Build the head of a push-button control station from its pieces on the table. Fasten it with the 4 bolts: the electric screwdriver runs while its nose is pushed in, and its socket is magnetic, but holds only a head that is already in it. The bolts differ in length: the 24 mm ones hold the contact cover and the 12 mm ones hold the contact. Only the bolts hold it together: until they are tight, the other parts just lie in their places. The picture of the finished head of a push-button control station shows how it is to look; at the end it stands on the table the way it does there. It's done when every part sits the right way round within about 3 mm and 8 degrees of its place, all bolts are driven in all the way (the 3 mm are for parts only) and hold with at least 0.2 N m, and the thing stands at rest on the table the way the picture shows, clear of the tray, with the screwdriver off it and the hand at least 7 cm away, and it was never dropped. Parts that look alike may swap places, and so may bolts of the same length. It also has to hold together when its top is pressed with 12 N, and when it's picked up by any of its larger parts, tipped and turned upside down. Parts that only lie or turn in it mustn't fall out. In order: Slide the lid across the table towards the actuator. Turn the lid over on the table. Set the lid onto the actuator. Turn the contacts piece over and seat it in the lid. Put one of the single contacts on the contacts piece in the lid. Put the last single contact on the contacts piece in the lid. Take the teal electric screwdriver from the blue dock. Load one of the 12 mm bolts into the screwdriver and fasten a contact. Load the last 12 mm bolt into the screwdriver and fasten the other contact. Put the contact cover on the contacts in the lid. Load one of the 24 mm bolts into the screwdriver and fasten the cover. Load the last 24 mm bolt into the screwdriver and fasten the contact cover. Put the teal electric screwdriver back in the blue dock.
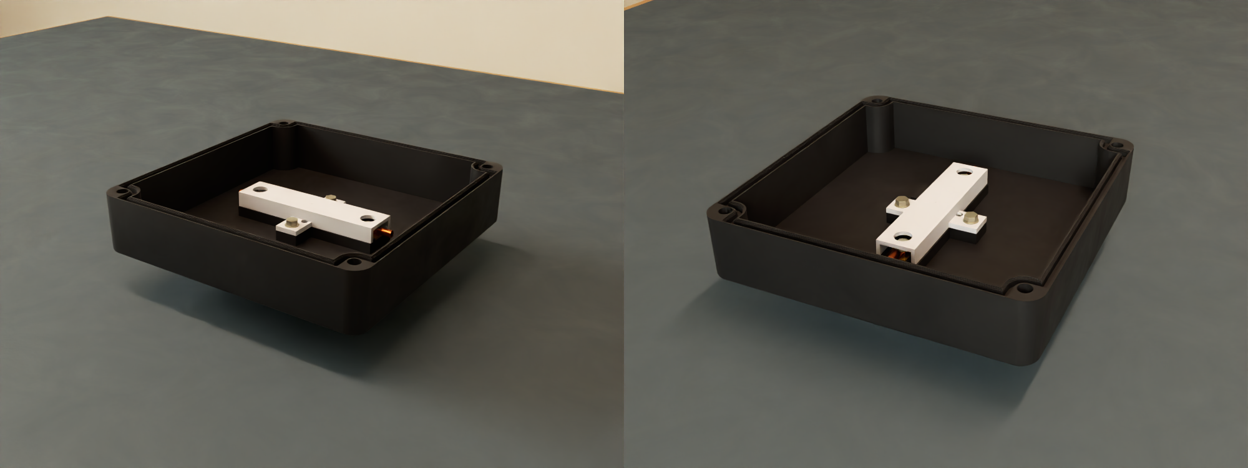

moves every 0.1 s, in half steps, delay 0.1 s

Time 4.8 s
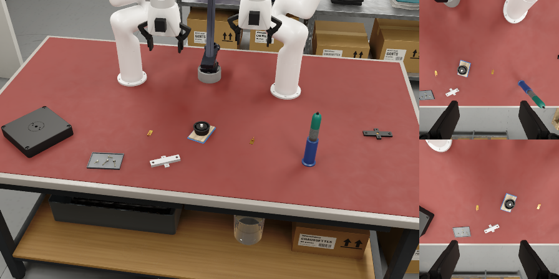C540 R462693590500600500599500485089e410636682 L534687590500600500599500485089e600642671

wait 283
R500500500500500500491
R492504499500506500500
R482508496500514500500
R465516491500526500500
R451522488500536500500
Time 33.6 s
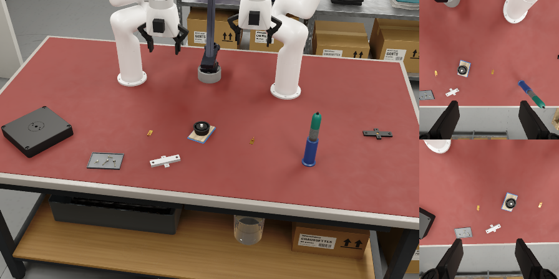C540 R460694589500600500598500480080e409636683 L534687590500600500599500485089e600642671

R430530486500550500500
R418532483500562500500
R412538482500568500500
R410540482500568500500
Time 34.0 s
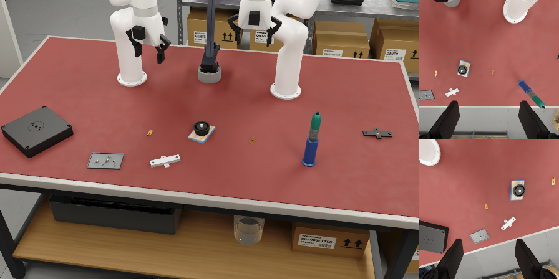C540 R446700586500600500585500447080e408637686 L534687590500600500599500485089e600642671

R412538482498564500500
R414538484498562500500
R414540484500564500500
R408542482500568500500
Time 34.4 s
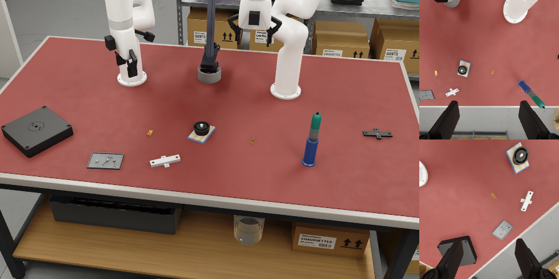C540 R428708583500600500549500413080e408637687 L534687590500600500599500485089e600642671

R408542482500568500500
R410542482500568502500
R408542480500570502500
R408542480498570500500
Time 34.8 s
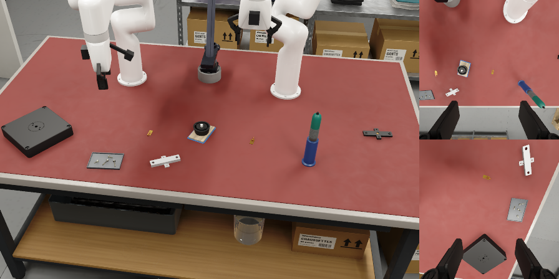C540 R408717579500600501500501400080e409637684 L534687590500600500599500485089e600642671

R408540480498568500500
R408540482498568502500
R408540482498568502500
R408538480498568500500
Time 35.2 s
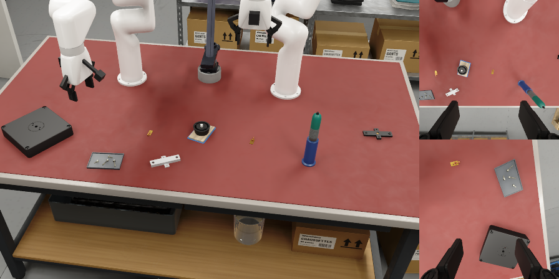C540 R388727575500600500449500414080e410636675 L534687590500600500599500485089e600642671

R408542480500570500500
R410540480500570500500
R410540480498568500500
R406542481498568502500
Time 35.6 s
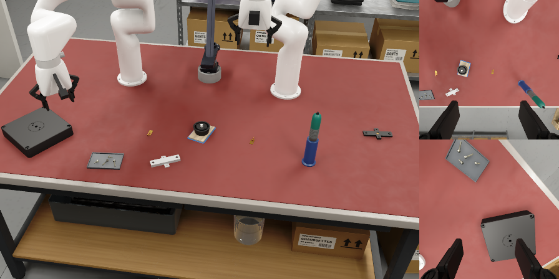C540 R368735571500600501413501450080e409638662 L534687590500600500599500485089e600642671

R412540482500566502500
R418538481500562500500
R412538480498564500500
R410540480498568500500
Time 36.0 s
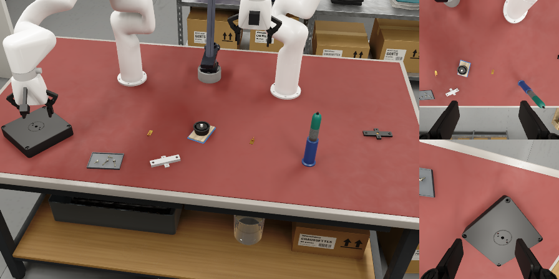C540 R349744567500600501400500498080e406643647 L534687590500600500599500485089e600642671

R412540480498568500500e478548432
R414538480498564502500
R422536483500556502500
R437528488500546500500
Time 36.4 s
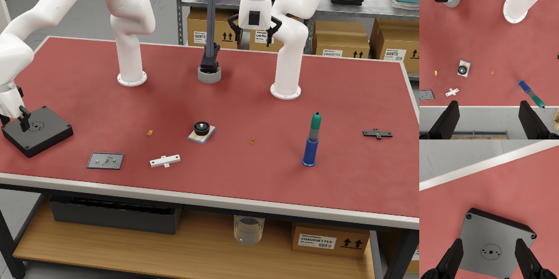C540 R332751563500600500409500542080e401654632 L534687590500600500599500485089e600642671

R457518490498532500500
R473512494498520500500
R486506497498510502500
hold
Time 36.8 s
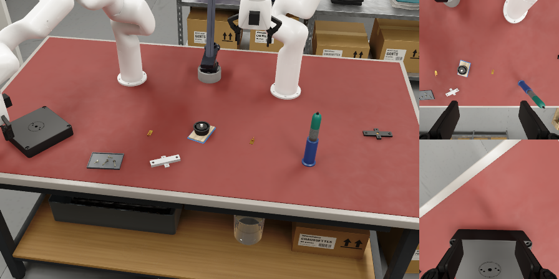C540 R320757561501600501427500569080e396661626 L534687590500600500599500485089e600642671

hold
hold
hold
hold
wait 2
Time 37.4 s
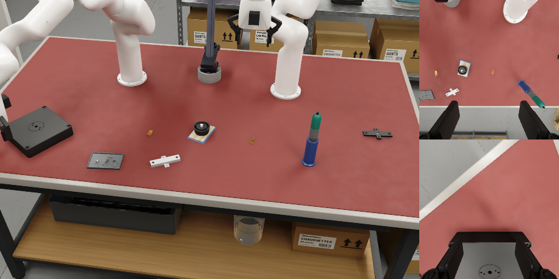C540 R319757561500600500428500570080e396661626 L534687590500600500599500485089e600642671

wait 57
R500506500
R498512500
R498526500
R496536498
R498548498
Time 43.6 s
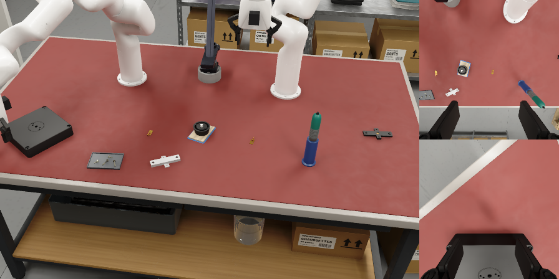C540 R319760561500600500428500570080e395662625 L534687590500600500599500485089e600642671

R496554498502500500500
R496550502
R503542506
R511526511498500500500
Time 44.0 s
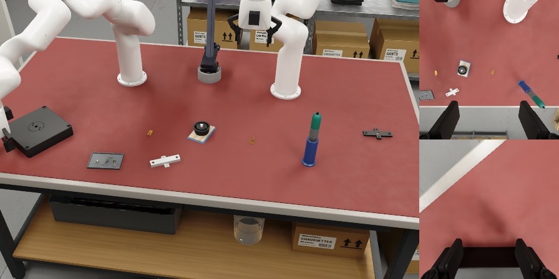C540 R318771561500600502428499570080e393667622 L534687590500600500599500485089e600642671

R520516520
R522504526500504500500
R527498532500506500500
R532502545500510500500
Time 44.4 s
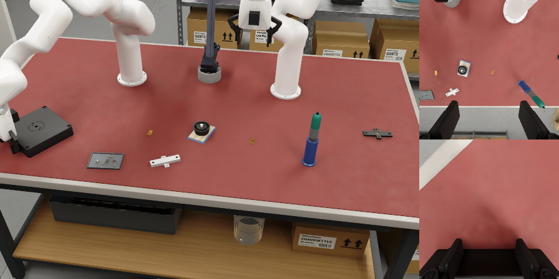C540 R321774564500600500429500570080e395665623 L534687590500600500599500485089e600642671

R539504551500512500500
R543504554502512498500
R545504554502514498500
R547504554502514500500
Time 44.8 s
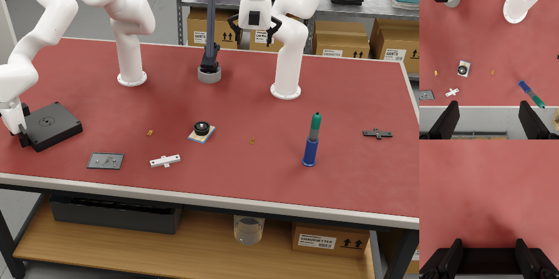C540 R328774573500600500434500575080e399658628 L534687590500600500599500485089e600641671

R549502554502514500500
R549504550502512498500
R547504548502512498500
R549504548502514498500e525476530
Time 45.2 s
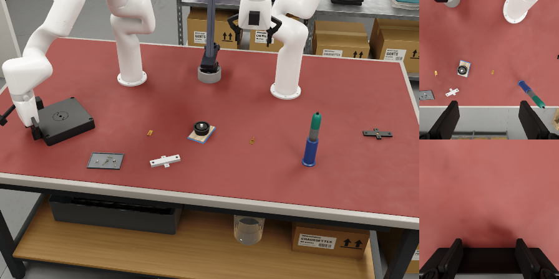C540 R337774584500600500442500581080e404651635 L534687590500600500599500485089e600641671

R551502550502514498500
R553504549502514498500
R555504547502514500500
R556506545502514500500
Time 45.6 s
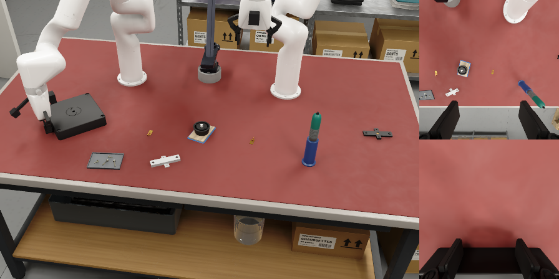C540 R347774593500600500450500587080e409646643 L534687590500600500599500485089e600641671

R556506543502512498500
R552504539502512498500
R548502536500512500500
R539504527500510500500
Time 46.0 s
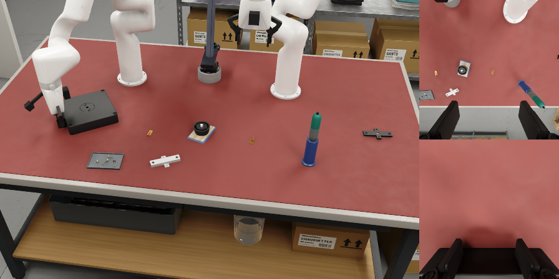C540 R357774602500600500458500591080e411641652 L534687590500600500599500485089e600641671

R528504520502506498509
R515498511502504498500
R500490504
R492474497
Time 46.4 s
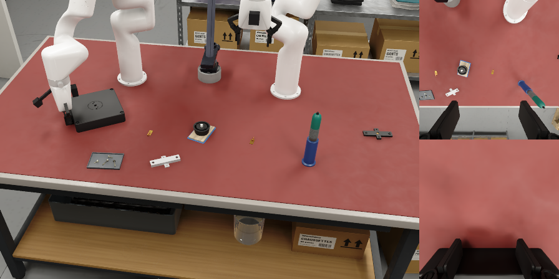C540 R363774605500600501463500593084e410639658 L534687590500600500599500485089e600642671

R489456495
R492448497
R496450500
R498458500
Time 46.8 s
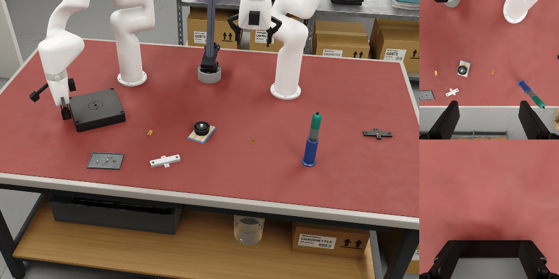C540 R362768605500600500463500593089e406637669 L534687590500600500599500485089e600642671

R500470500
R502484500
hold
hold
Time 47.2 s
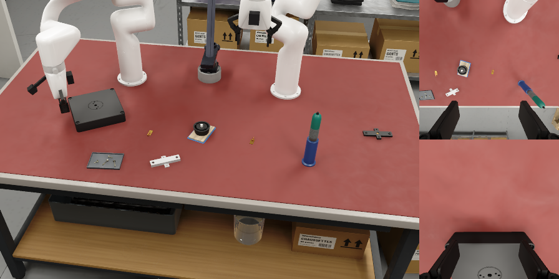C540 R361760605500600500463500593089e403637679 L534687590500600500599500485089e600642671

hold
hold
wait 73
R500500498500498500460 L498502500500498500460
R500500498500492498460 L490506503500494500460
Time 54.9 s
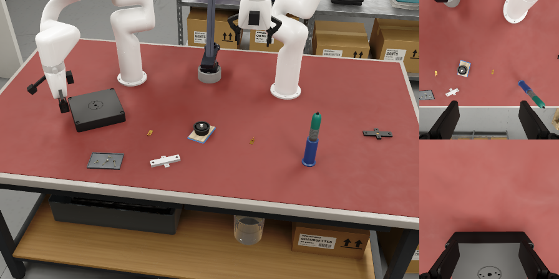C540 R361760605500600501463500593089e403637679 L534687590500600500599500486089e600642671

R502498496500480498460 L478514504500486502460
R501496492502466498500 L467520507500478502500
R501496488502450496460 L455528510500468502460
R501494486499436494460e499500484 L435540514498456504460
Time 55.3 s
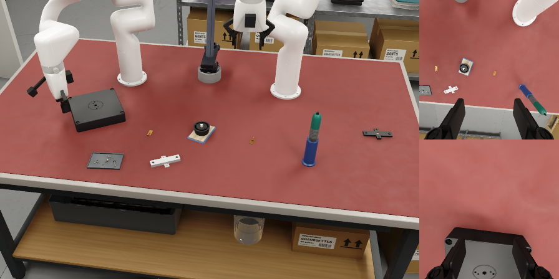C540 R361759603502600501445500584068e403637678 L529691591499600500600501499071e598641671

R503494486499428492460 L425546513499450506460
R502492480499418492460 L419548516499448506460
R504496482499416492460 L423548515499448506460
R500494482497418490463 L419548518501446508462
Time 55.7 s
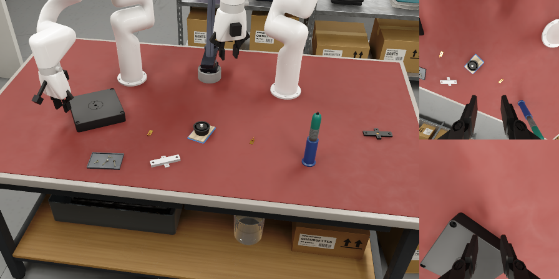C540 R362758600506600503409504542032e404637672 L513700594496600499594504535034e593639669

R502494482495416490500 L413554518501442508500
R502494482493414489500 L411554516501442508500
R502494482493416489500 L413554516503444508500
R502494482493418489500 L421548513503446508500
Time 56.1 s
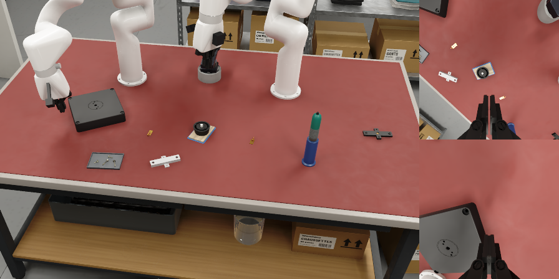C540 R362757596512599505403512481000e409638664 L494712598492600498571507570000e584637664

R502494482491418489500e517508464 L417546518501448508500
R502494482489416487500 L415548518501446510500
R500494482489416487500 L415550520503446510500
R501494484489420487500 L419548518505446510500
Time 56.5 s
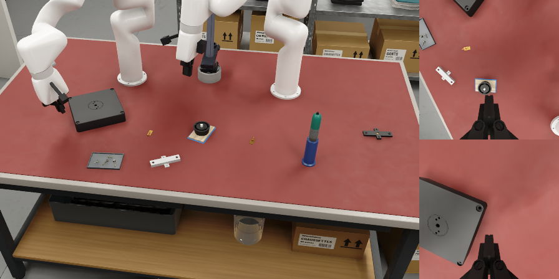C540 R362755592517598506433516427000e412639657 L477722601488599496537508593000e575636657

R504494484489428489500 L417548518505448510500
R501496488491442491500 L417546516503446510500
R501498490493454493500 L415550518505444510500
R501498494493468495500 L413550518505444510500
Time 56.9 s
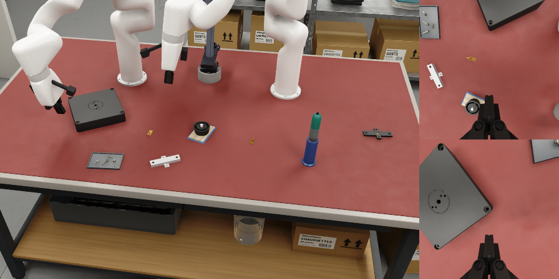C540 R363754589521597509478513403000e412641653 L459733605485599494496505600000e563638646

R499498494496482496500 L415550518507446509500
L417546518507448511500
R500500500 L421546513507448511500
L421546515507450509500
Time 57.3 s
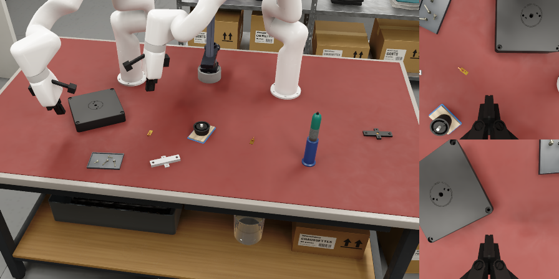C540 R363754588522597509490511401000e412641651 L442743608481598493457498590000e550644637

L423544515507452509500
L437538512505460508500
L452526506503468508500
L467516507503480506500
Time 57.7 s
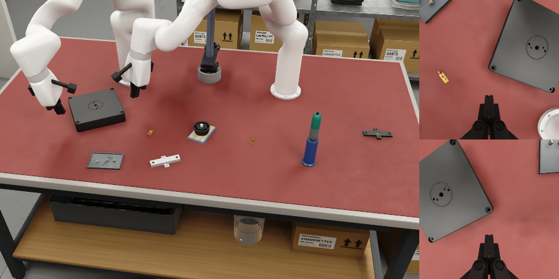C540 R363754588522597509490511401000e412641652 L427752611479597492431491572000e537652634

L478510502500488504500
L490504501
hold
L500500500500500500500
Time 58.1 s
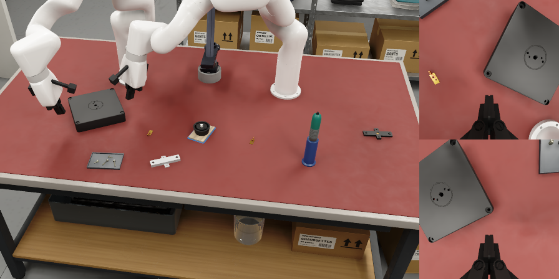C540 R363754588522597509490511401000e412641652 L423754612477597491425489566000e533655634

hold
hold
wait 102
R500502502
R502510502
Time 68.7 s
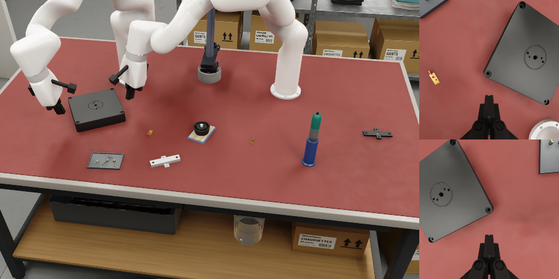C540 R363754588522597509490511401000e411641652 L423754612477597491425489566000e533655634

R504520502 L500502500
R506534503 L500512500
R507544505 L498528502500498500500
R511550505e511516467 L500548500
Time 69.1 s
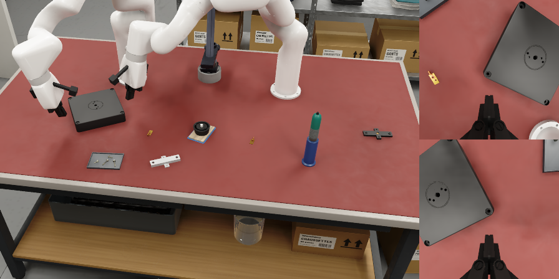C540 R364758588522597509490511401000e412642649 L423755612477597491425489566000e532655634

R510550503 L498558500
R508544501 L498560496
R504534502500500500500 L492550501
R510524503 L490534497
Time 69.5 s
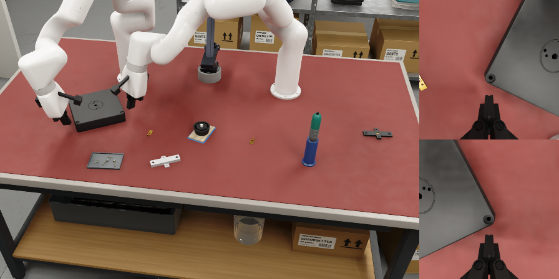C540 R365768589522597509490511401000e414645643 L423766612478597491425489565000e528660632

R513514505 L489524495
R513506507 L486512495
R514502505 L484502496
R513500505 L487498495
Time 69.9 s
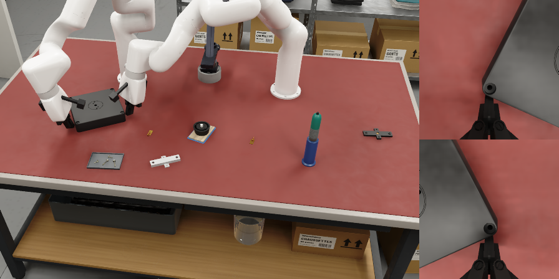C540 R367772590522597509490511401000e414646641 L420772611478597491425489565000e524664632

R514500505 L485498493
hold
hold
hold
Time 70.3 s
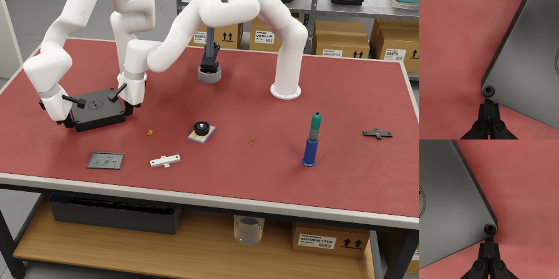C540 R367772590521597508489511401000e414645642 L420772611479597491425490565000e524664631

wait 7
R516498503 L487490493
R516488503 L489482493
R518478494 L491468487
R519470486 L492454475
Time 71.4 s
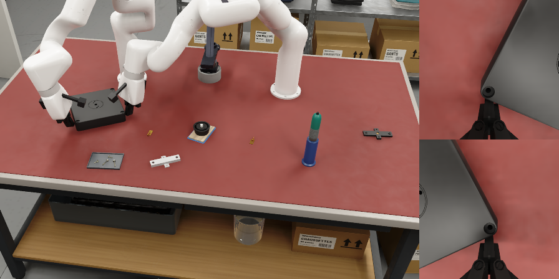C540 R368770590521597508489511401000e414645644 L420772611480598491425490565000e524664631

R525464472 L498446458
R533462461 L507446445
R539464446 L512448433
R541468440 L513452426
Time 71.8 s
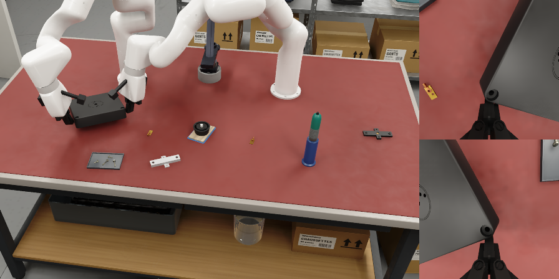C540 R371761582521597508489510401000e414643646 L423763603479597491425490565000e528661630

R543476440 L513460428
R541480440e518516472 L513464428
R541484442 L511464429
R543482440 L513462428
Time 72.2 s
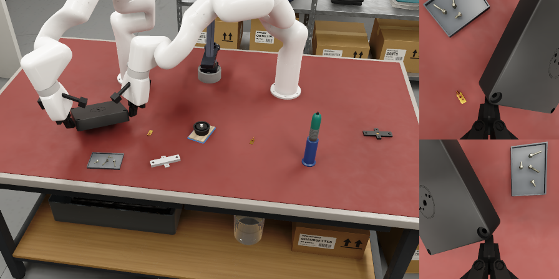C540 R376756569521597508489510401000e417646642 L429758590480598491425490565000e533658626

R544482438 L513462426
R544482436 L513462428
R543480444 L512460435
R538474452 L507456443
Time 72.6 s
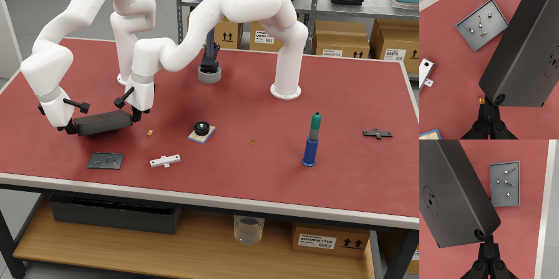C540 R381751555521597508489511401000e419650636 L434753576479597491425490565000e536658622

R528470473 L499454466
R520466496 L489452491
R508466521 L478452520
R502466544e500474538 L470454541
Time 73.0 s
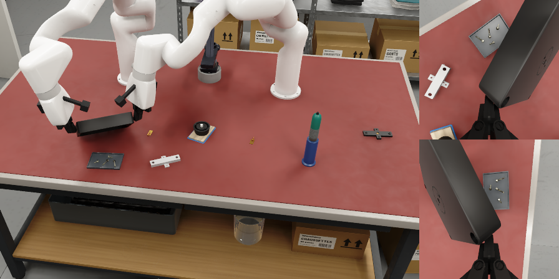C540 R383744551521597508489511401000e419651634 L436746571479597491424490565000e539656621

R495474557 L463458556
R496480563 L464466562498500504500
R496490565 L462476566
R495494573 L462484572
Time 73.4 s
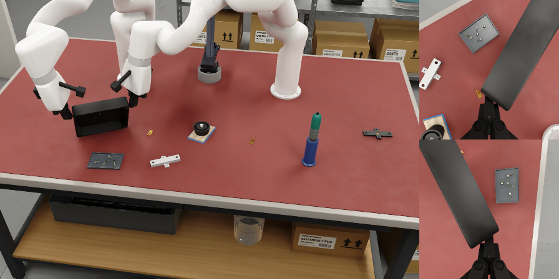C540 R378738562521598507489510401000e417645643 L431739582479597490424490564000e539654626

R493500577 L461492578
R493506577 L463500576
R495510573 L466504569
R494512569 L468506561
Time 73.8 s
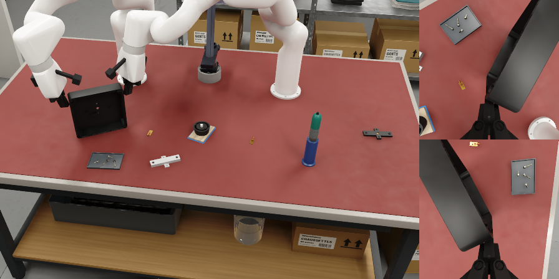C540 R372737577521598507489510401000e412639656 L424738598478597490424490565000e537653631

R494514569 L467506559
R491520573 L466512565
R493528573 L468520565
R495534571 L470526561
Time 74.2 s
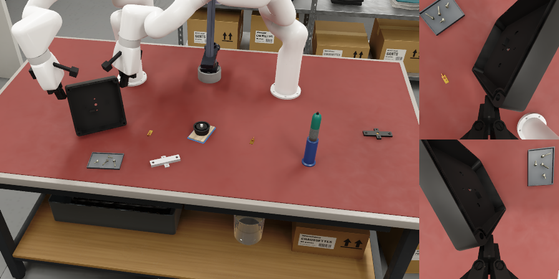C540 R366738590521598507489509401000e407637668 L419739612478597491425489565000e534654634

R498540566 L473530555
R500544560 L474534549
R501550556 L476538544
R497554558 L474544541
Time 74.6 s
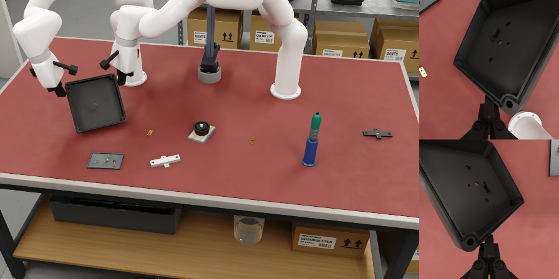C540 R362745602521597508490510401000e405637675 L414746624479597491425490565000e529657637

R499560554 L475548536
R502564548 L477550528
R506562540 L478546520
R505556534 L479538514
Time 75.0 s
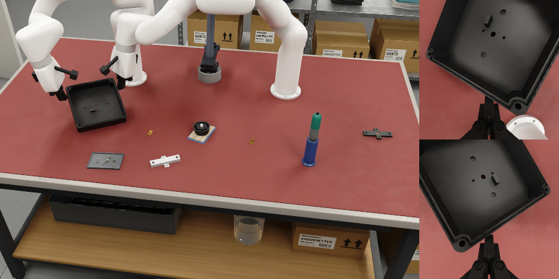C540 R359756611521597508490510401000e404637674 L411758633480597491425490565000e524662639

R508548525 L483532508
R510542519 L482526504
R510540519 L484522501
R512538517e514508455 L486520499
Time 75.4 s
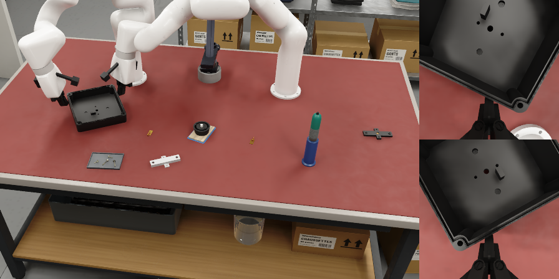C540 R357765615521597508490510401000e406638665 L410767637480598491425490565000e520666641

R513534513 L486516497
R515530511 L486514497
R513524511 L486506495
R515518511 L487506495
